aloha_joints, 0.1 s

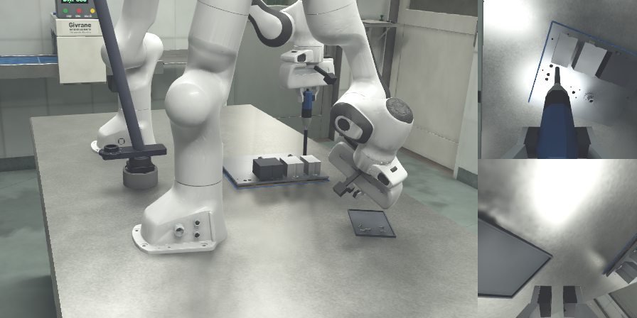R joints -31 14 19 147 45 35 -76, 466 -394 73, 0 49 -87, -40 80 45, 10. L joints 49 14 -8 116 7 47 -39, 509 -40 237, 0 -8 -100, -97 -26 2, 30. Camera -304 -1487 591, 36 88 -32, 93 -37 3
[0.857, 0.241, -0.147, 2.027, 0.125, 0.824, -0.675, 0.38, -0.546, 0.248, 0.340, 2.565, 0.783, 0.605, -1.330, 0.13]

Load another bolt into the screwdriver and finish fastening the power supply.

[0.877, 0.265, -0.163, 2.030, 0.138, 0.798, -0.681, 0.00, -0.539, 0.258, 0.340, 2.570, 0.669, 0.513, -1.553, 0.13]
